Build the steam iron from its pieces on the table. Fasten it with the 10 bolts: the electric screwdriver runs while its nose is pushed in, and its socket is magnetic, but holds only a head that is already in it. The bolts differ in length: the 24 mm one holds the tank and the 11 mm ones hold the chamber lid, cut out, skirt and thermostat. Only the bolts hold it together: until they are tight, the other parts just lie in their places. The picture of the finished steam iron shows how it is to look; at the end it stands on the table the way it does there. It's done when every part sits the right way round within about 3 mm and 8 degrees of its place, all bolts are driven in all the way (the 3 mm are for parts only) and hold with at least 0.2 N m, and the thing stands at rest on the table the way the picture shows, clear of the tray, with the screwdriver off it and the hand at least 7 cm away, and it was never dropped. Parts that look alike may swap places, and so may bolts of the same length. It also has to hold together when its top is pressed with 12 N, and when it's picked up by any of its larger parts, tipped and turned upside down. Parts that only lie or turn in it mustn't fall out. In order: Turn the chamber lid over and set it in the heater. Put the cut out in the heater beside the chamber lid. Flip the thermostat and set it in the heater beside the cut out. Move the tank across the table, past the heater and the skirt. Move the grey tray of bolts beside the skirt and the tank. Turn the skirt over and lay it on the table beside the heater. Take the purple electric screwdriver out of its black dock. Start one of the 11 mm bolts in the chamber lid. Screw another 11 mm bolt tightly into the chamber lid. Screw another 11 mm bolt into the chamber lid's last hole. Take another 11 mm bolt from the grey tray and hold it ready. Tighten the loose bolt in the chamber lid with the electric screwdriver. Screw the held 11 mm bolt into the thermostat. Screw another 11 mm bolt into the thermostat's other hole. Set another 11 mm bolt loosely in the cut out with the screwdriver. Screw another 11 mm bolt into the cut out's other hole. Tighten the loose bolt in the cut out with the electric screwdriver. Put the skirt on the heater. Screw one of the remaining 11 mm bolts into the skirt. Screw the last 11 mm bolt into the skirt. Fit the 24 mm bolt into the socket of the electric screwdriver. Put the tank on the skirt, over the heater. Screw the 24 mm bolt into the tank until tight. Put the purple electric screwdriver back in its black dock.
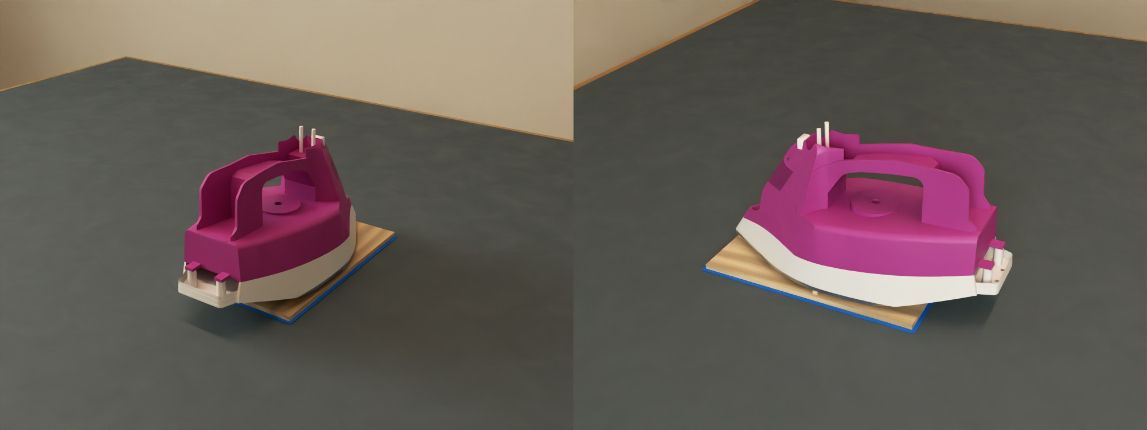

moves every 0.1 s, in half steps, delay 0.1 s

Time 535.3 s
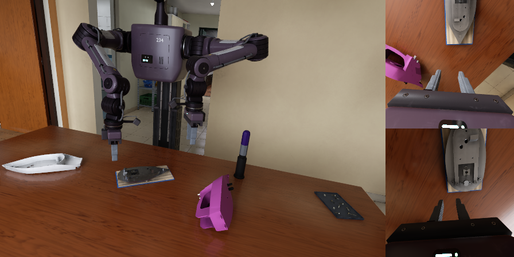C518 R430603449498600500538501407030e389490496 L506581454499600500473500596043e564484488

hold
hold
hold
hold
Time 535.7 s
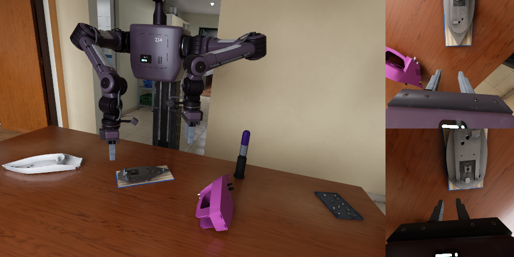C518 R427603449499600500537500407030e388490496 L503580454500600500474500596043e563484488

hold
hold
hold
hold
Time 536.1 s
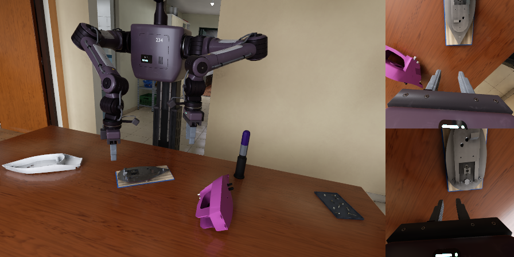C518 R428603449499600500537500407030e388490496 L504581454500600500473500596043e563484488

hold
hold
hold
hold
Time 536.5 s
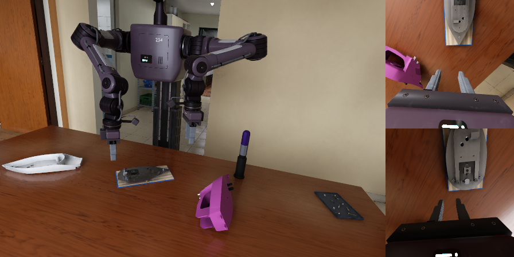C518 R428603449499600500537500407030e388490496 L504581454500600500473500596043e563484488

hold
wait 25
L498492502
L498472500
L503460490498494498505
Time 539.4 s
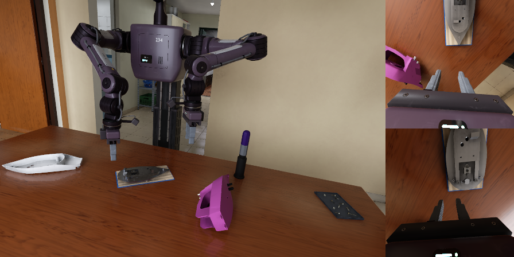C518 R428603449499600500537500407030e388490496 L504580454500600500473500596043e563484488

L514474456489474493500
L525496424482454488512
L531510407480444485500
L533518402479442483500
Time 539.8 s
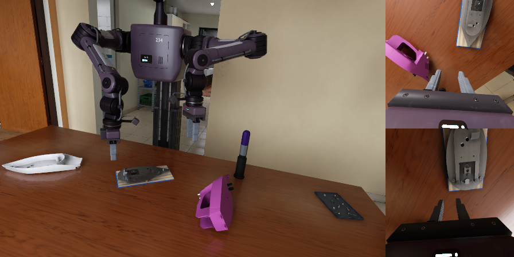C518 R428603449499600500537500407030e388490496 L507575444505600493456508589043e562483487

L535520404479442483500
L537518406481442480500e428504448
L537518408482442476500
L534518410484442476503
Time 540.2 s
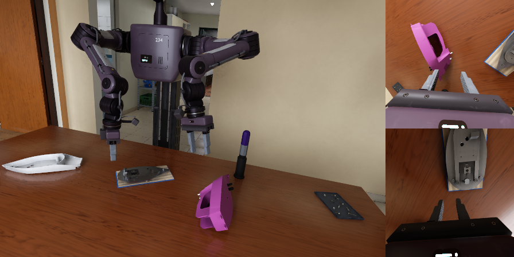C518 R428603449499600500537500407030e388490496 L515580423523596486425527560055e550484477

L531518421487448478500
L527516434489456479500e379530461
Re506504499 L516520459492472487500
L504524483495488495500e444528490
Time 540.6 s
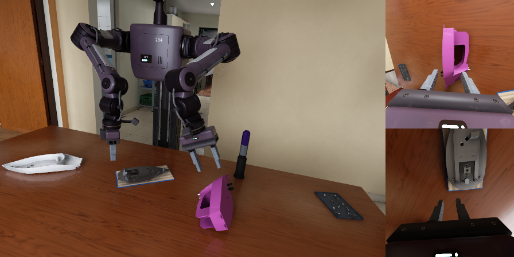C518 R428603449499600500537500407030e389489496 L522584405544590491414544524058e527489467

L502518502
L498500502
hold
hold
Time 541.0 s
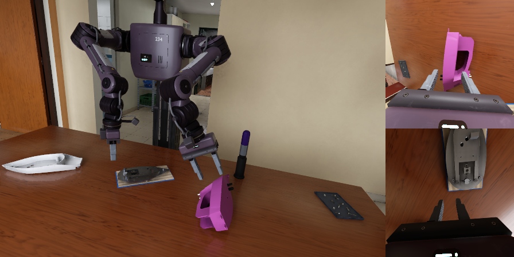C518 R428603449499600500537500407030e388490496 L523588402546588492414547518058e522492466

L498498502
hold
hold
hold
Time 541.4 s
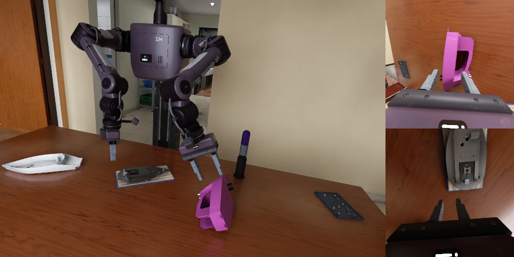C518 R428603449499600500537500407030e389490496 L523588402546588492414547519058e521492466

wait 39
L503502504
L510514501500498500500
L516522500500498502500
L516524502
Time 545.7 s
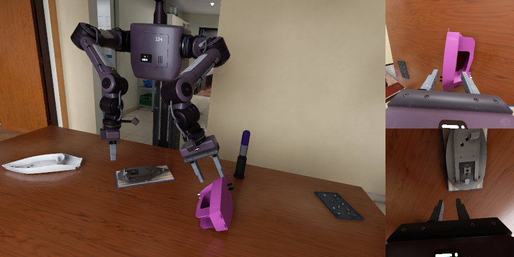C518 R428603449499600500537500407030e389490496 L525591402546588492413547518058e521493465

L514522502
L513522504
L510522503
L512522502
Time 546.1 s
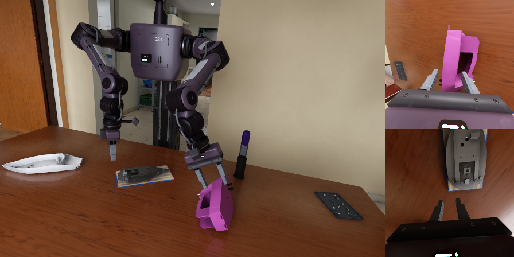C518 R428603449499600500537500407030e389490496 L528596401545589492413546518058e521497466

L512522502
L510518501
L507514503
hold
